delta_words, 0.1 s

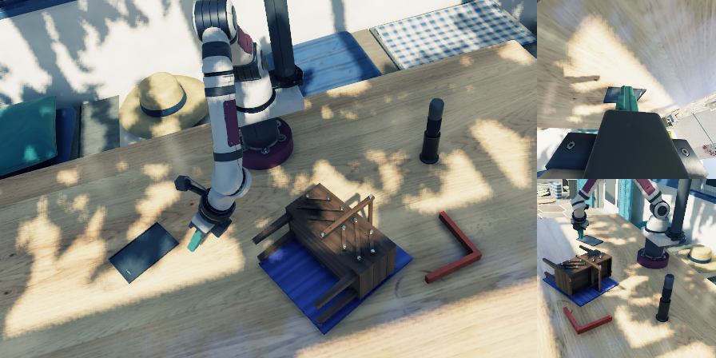R -287 851 588, -52 85 3, -48 -26 -84, 0. Camera 947, -11 74 66, 99 14 0

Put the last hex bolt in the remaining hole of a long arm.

R left 49 down 12 near 3 tipnear 3 cw 7 tipright 8
